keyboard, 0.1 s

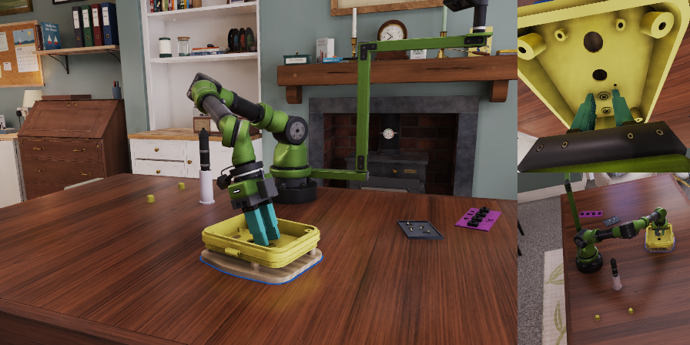R 9 295 792, 26 95 -18, 58 -1 81, 32. Camera 343, 0 20 98, 100 2 0

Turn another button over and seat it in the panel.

> r2 z8
